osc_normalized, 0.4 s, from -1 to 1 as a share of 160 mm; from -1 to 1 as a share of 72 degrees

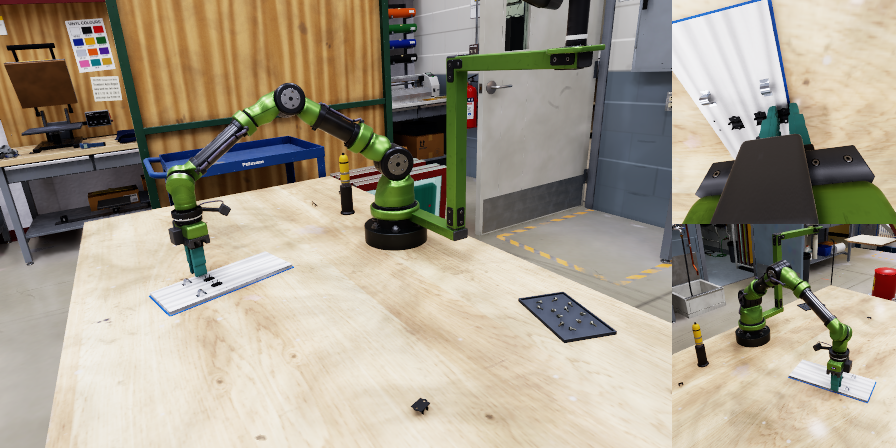R 523 -59 28, 0 0 -100, 25 -97 0, 17. Camera 621 1013 473, -38 -86 -33, -90 43 -8

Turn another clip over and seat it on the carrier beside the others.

[-0.012, -0.007, -0.038, 0.000, 0.000, 0.000, 0.77]
